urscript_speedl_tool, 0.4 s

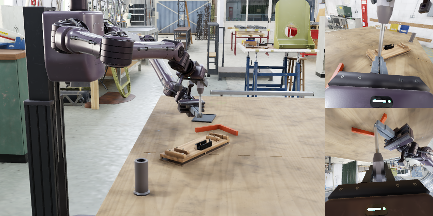R 160 279 1681, 48 54 70, -83 0 56, 29. L 152 415 1685, 28 19 -94, -96 0 -29, 2. Base. Camera 1265, 0 22 97, 100 0 0

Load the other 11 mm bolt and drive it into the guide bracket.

speedl(in_tool([-0.002, -0.003, 0.004, 0.20, 0.00, 0.13]), a=5) # right
rq_move(255) # right
speedl(in_tool([0.001, 0.003, 0.001, 0.24, 0.01, -0.03]), a=5) # left
rq_move(255) # left
set_base([0.000, 0.000, 0.000])
